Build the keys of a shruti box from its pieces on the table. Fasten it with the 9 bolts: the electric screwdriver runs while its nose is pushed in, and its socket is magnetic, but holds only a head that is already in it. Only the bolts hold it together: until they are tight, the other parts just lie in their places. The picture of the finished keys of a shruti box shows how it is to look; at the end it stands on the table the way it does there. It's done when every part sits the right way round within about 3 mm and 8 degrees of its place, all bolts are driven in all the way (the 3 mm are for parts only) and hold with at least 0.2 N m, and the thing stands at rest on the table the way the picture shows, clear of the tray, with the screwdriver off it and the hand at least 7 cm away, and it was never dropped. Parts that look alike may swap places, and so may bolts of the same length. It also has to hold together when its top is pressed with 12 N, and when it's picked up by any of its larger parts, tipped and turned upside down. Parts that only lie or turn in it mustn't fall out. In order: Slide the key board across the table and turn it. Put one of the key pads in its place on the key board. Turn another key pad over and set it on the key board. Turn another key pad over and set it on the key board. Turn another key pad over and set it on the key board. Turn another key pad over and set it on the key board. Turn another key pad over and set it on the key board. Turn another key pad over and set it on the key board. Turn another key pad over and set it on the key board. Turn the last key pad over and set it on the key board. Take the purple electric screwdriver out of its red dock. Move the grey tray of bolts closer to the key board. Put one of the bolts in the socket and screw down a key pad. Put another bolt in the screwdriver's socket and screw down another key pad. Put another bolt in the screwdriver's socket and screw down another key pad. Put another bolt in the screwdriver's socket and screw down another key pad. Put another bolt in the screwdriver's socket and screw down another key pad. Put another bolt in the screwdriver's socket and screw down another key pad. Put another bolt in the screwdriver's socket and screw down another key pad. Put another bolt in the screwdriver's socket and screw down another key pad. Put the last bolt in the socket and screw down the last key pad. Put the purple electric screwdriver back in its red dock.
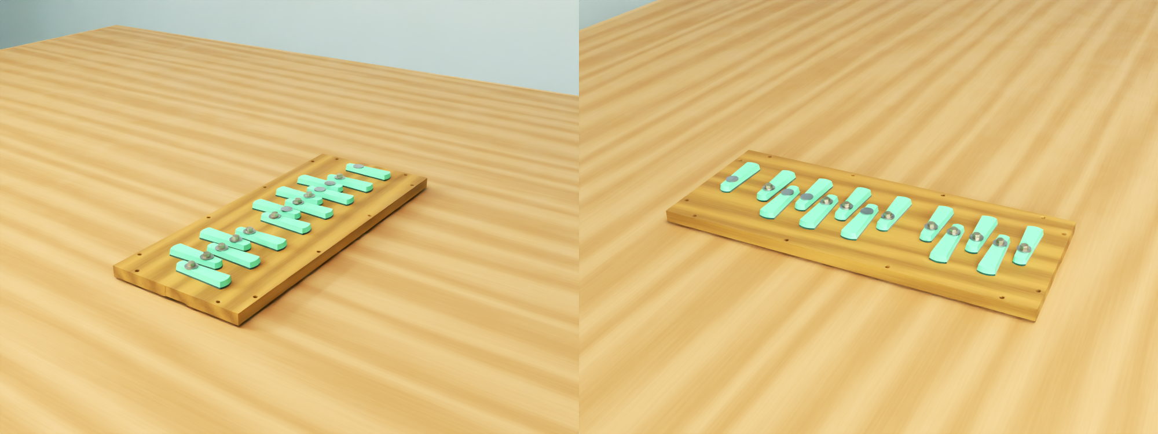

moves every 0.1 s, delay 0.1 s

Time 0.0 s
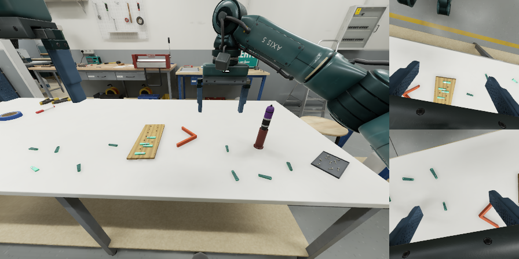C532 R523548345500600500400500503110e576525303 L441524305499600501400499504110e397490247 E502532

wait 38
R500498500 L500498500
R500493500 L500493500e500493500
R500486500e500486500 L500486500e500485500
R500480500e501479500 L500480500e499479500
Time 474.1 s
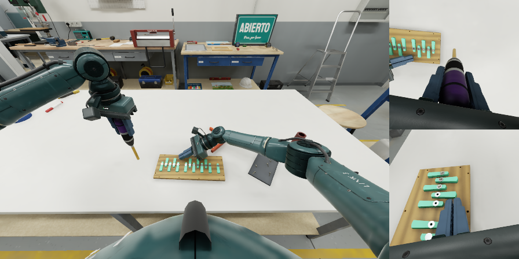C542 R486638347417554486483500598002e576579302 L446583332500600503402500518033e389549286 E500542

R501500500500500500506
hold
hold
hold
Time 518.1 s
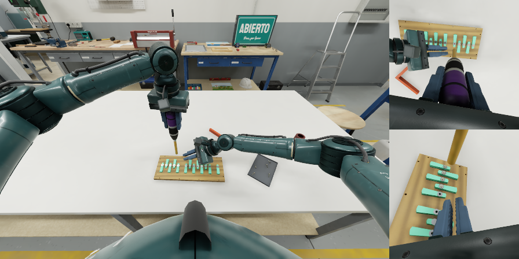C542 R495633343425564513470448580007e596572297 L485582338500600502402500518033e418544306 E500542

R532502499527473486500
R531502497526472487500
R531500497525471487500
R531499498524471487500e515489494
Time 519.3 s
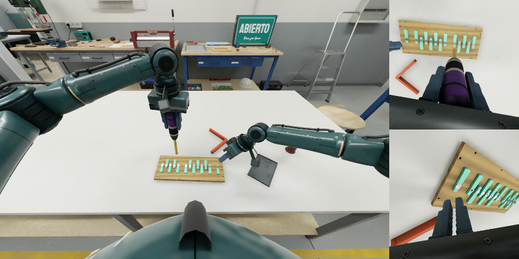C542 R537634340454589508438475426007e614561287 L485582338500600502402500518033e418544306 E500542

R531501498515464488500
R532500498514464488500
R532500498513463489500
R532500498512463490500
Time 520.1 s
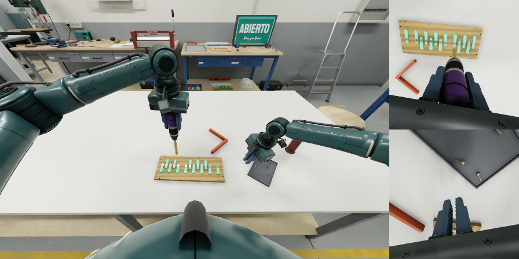C542 R566636339478598503544512411007e621556281 L485583338500600502402500518033e418545306 E500542

R531501497506461490500
R531500497505461491500
R532499497503461491500
R532500497502461491500e505493495
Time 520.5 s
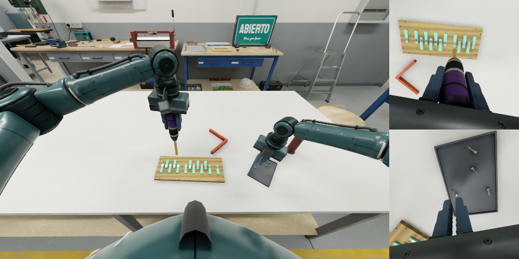C542 R580636337491600501588508453007e623555278 L485583338500600502402500518033e418545306 E500542

R528503497501466492500
R521506499500474494500
R513508499500484497500
R505509499500493499500
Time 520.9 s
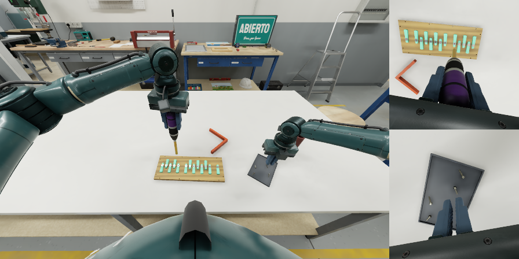C542 R590638337500600500600500492007e624553277 L485582338500600502402500518033e418544306 E500542

R502505499
hold
R500500500500500500500
hold
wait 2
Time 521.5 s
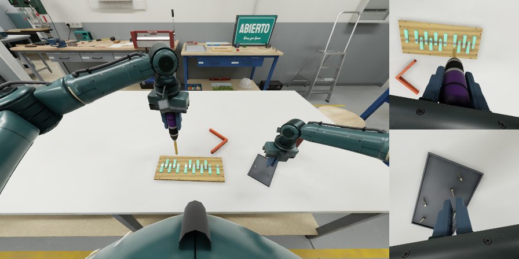C542 R590639337500600500600500493007e624554277 L485583338500600502402500518033e418544306 E500542

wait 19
R500501500
R500503500
R500506500500501500500
R500510501
R499513501500501499500
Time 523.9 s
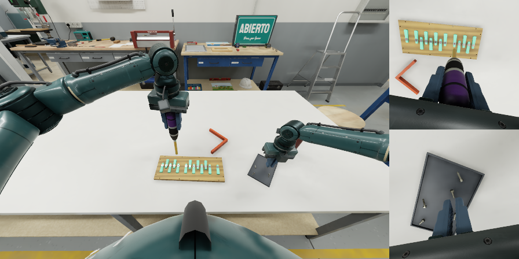C542 R590641337500600500600500492007e624555278 L485582338500600502402500518033e418544306 E500542

R499512501
R500509501
R501506500
R500504499
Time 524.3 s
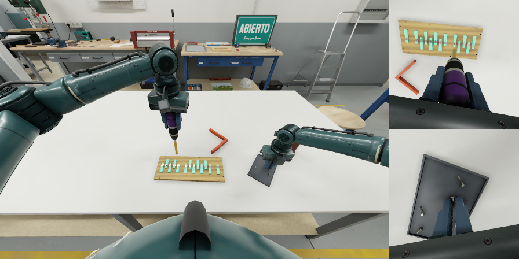C542 R590646337501600500600499492007e623557279 L485582338500600502402500518033e418544306 E500542

hold
hold
R500501500500500501493
hold
hold
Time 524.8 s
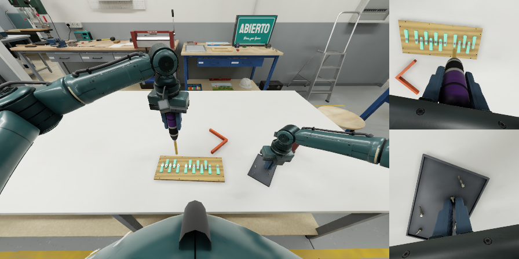C542 R590646337500600500600500492002e623557279 L485583338500600502402500518033e418544306 E500542

hold
hold
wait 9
R500500499
R501495499 L500499499501500500500
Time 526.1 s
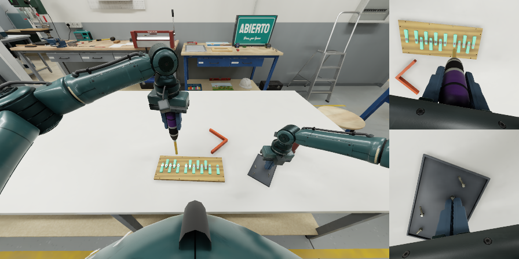C542 R590646337500600500600500492002e623557279 L485582338500600502402500518033e418544306 E500542

R499489500500502500500 L499499499
R495484500500506502500 L499499499
R491483500500512504500
R484488500500522507500e502495499
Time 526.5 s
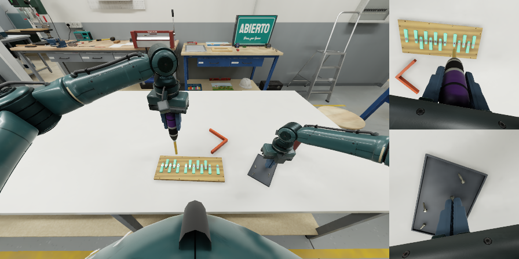C542 R588640337497600500598503482002e624555277 L485583337500600503402499518033e418544306 E500542

R476493500499531510500
R472497501497536512500 L500499500
R471498500496537514500
R472498499495537514500
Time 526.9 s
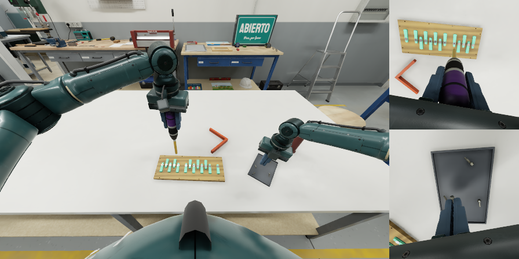C542 R578637337483599502579515441002e624555277 L485582337500600503402499518033e418544306 E500542

R473498499493537514500e500502499
R472498500491536514500
R472498500489535514500
R473497500487534514500
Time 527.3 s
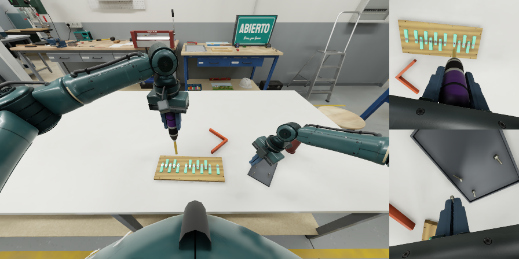C542 R565637337465593505531517407002e624557277 L485582337500600503402499518033e418544306 E500542

R474496500486534515500
R473497501485533515500
R472497500483532515500e497504503
R472497500481532516500
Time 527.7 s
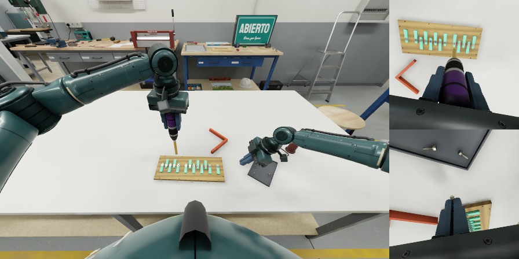C542 R553635337448585508479496402002e623560277 L485582337500600503402499518033e418544306 E500542

R473496499480531516500
R473496499479529516500
R473496499478527516500
R473497499476527517500e495508504
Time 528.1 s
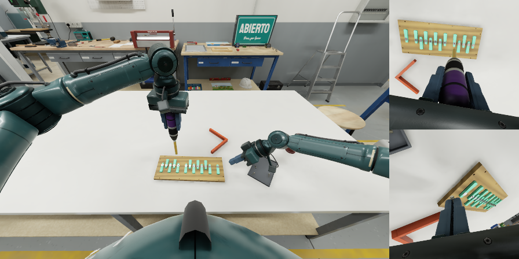C542 R541634337433573511444459428002e621564278 L485582337500600503402499518033e418544306 E500542

R473496500476526517500
R473495500474524517500
R474495500473522517500
R474496500472521518500
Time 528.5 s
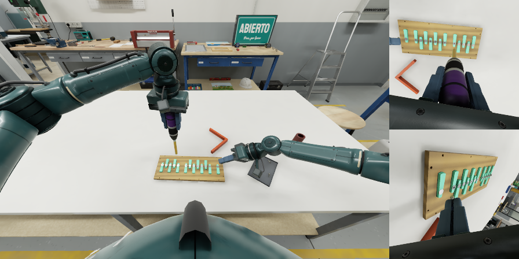C542 R529631337420559513440424476002e618568280 L485582337500600503402499518033e418544306 E500542

R473496500471520518500
R474496500470518517500e489526497
R475495500469516517500e488533492
R474496499468515518500e486533491
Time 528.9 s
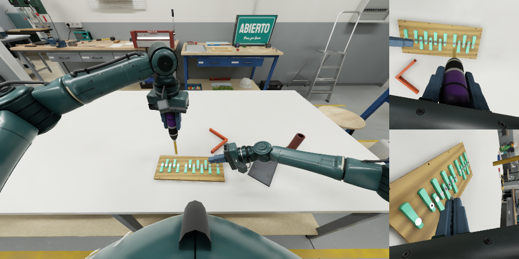C542 R517630337411543515463412530002e614579279 L485582337500600503402499518033e418544306 E500542

R474496499468514518500e484532491
R474495499468512518500e481533489
R475495500467510518500e479532490
R475495500466509518500e476530490
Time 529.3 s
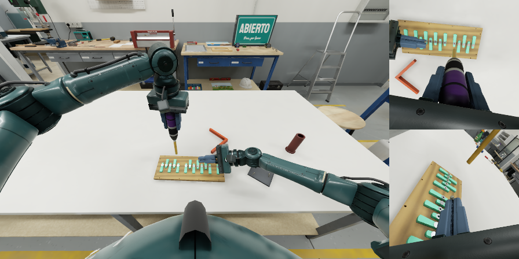C542 R505628337404525516495433574002e605593275 L485582337500600503402499518033e418544306 E500542

R475496499466507518500e474528490
R475496500467505518500e471528489
R476496501470503517500
R477497501478502512500e476514498
